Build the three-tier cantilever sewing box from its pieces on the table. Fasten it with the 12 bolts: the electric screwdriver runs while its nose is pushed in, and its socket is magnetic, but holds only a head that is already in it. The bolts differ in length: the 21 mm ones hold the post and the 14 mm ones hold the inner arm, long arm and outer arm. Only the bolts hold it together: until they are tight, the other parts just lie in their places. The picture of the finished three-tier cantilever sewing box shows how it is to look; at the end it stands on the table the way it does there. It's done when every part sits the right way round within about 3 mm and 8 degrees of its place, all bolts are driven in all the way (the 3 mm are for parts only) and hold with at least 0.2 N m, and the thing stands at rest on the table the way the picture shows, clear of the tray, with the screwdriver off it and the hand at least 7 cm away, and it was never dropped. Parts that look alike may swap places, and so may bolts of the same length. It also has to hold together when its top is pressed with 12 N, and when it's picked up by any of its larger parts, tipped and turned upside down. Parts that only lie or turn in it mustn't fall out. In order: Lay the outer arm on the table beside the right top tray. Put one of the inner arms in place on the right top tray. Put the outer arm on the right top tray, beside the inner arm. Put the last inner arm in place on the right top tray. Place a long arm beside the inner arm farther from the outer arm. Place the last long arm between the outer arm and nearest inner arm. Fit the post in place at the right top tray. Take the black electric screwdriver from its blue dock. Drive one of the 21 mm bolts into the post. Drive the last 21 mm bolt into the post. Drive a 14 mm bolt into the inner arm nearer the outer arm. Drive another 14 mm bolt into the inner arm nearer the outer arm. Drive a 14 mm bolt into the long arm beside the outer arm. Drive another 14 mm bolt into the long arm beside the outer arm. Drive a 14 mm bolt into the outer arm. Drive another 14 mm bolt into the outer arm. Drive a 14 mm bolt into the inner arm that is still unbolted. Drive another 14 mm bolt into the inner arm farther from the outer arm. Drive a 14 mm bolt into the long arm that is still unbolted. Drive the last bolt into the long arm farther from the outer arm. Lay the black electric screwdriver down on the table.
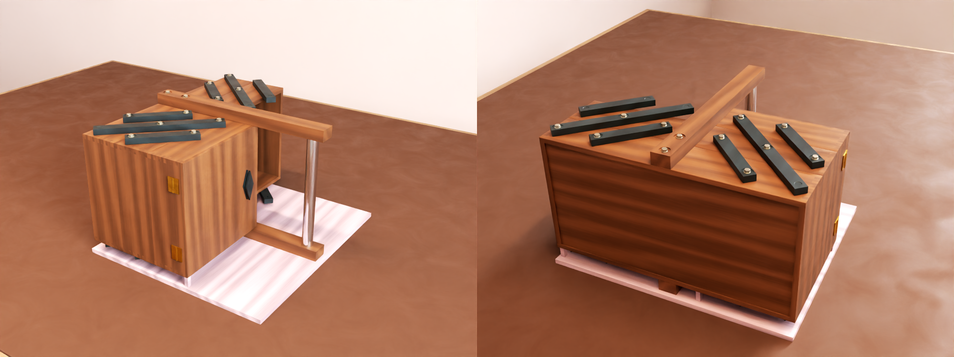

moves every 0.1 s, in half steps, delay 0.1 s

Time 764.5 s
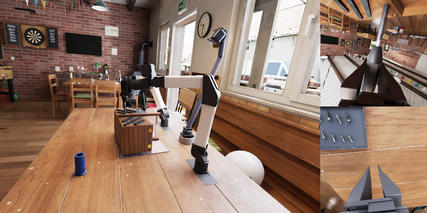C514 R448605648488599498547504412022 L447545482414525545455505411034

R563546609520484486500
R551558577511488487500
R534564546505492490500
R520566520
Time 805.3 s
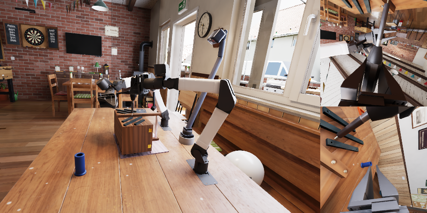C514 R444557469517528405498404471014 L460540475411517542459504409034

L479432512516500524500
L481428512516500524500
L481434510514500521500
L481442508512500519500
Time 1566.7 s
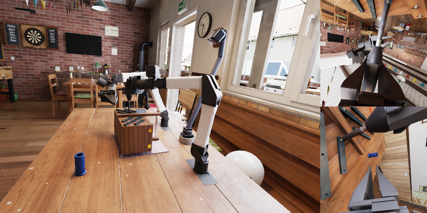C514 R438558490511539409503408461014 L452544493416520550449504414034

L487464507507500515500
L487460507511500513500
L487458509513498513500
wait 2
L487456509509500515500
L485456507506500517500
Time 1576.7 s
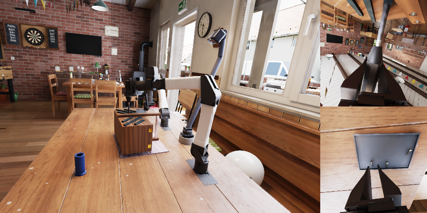C514 R471613662495600508455490589022 L451546492416522550450505413034

hold
L492436501512500519500
L500356496526500541500
L509298493537500556500
L513272493540500562500
L515258493542502566500
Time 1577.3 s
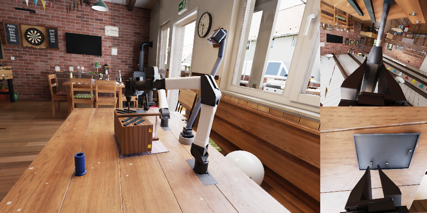C514 R472613662495600508455491589022 L451546492416521549451506413034

L515250493543502569500
L515246491543502571500
hold
hold
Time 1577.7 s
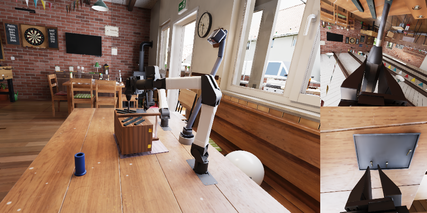C514 R472613662495600508455491589022 L451539492414513550450507413034

hold
L515370495520502536500
L508428501510502519500
L506454503505500513500
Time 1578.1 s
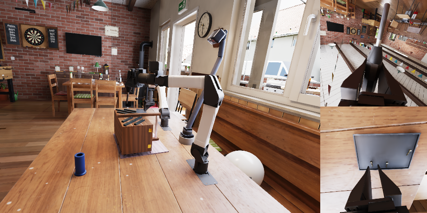C514 R472613662495600508455491589022 L451530492414504551450507414034

L506458501505500511500
hold
hold
hold
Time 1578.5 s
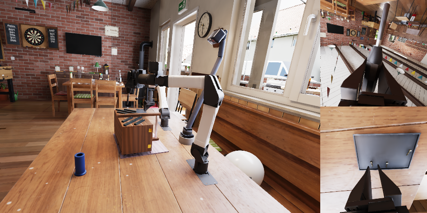C514 R472613662495600508455491589022 L452533492414508551450506414034

hold
hold
hold
hold
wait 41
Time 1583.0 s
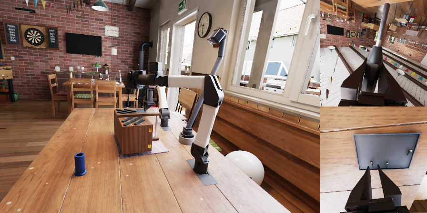C514 R472613662495600508455491589022 L452534492414509551450506414034

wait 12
R504520500498504498491
R504516500498500498500
R506514501498496500500
R506518499496496500500
R506524497494496497500
R506528497492496497500
R506532497
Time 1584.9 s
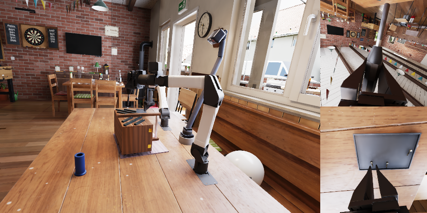C514 R472614662495600508454491588013 L452534492414509551450506414034

R506532497492498497500
R506528497492498497500
hold
R506520499
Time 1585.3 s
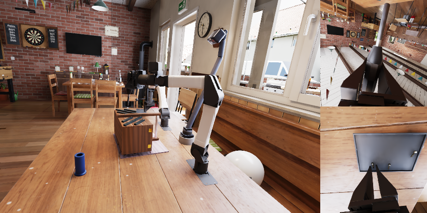C514 R472616661496600505454494588013 L452534492414509551450506414034

hold
R506518499496498498494
hold
hold
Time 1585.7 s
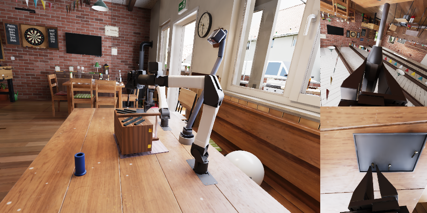C514 R472616661497600505453494588004 L452534492414509551450506414034

hold
hold
hold
R506516501496498500495
hold
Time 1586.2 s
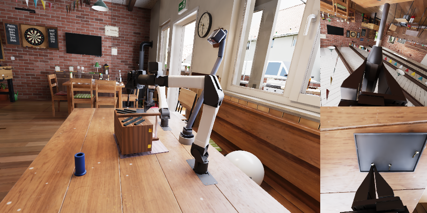C514 R472616661497600505453494588003 L452534492414509551450506414034

hold
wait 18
R504514502
R502486502500498500500 L504412504512504521500
R500448500504498502500 L510392505512508523500
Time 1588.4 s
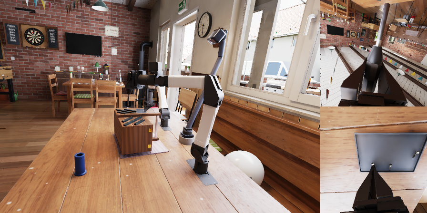C514 R472616661496600504453494588001 L452534492414509551450506414034

R483424484501494506500 L539374496509518527500
R463408464499486510500 L574356481509528533500
R439406430493478513500 L606342468508536543500
R420418396484472515500 L631330453509542551500
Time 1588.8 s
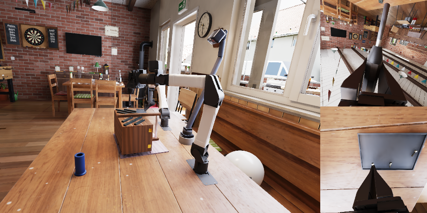C514 R470610659495600503451495587001 L456532492418511557444505418034

R409434366477464514500 L642318442512542563500
R408448352473462513500 L644328442511540571500
R419454349473462513500 L638360447505538569500
R429454348475464514500 L629390455501534566500
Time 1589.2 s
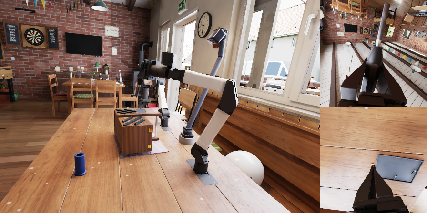C514 R457604642491599492438501578001 L474514482427494568432496427034

R437454343475464514500 L610410461500528562500
R446456340473464513500 L596414463500520558500
R450454338473464513500 L580416468501514554500
R454454339473464513500 L567414473503510551500
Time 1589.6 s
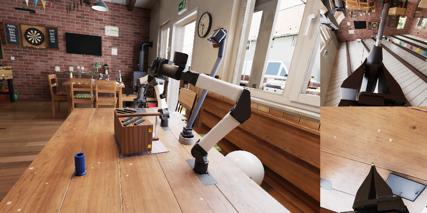C514 R447600622489598481425504566001 L486511477436487575426484434034

R458450339473466513500 L553418477505506547500
R462448341473468511500 L542426480
R466446340473468511500 L532432485506502537500
R472446338473468511500
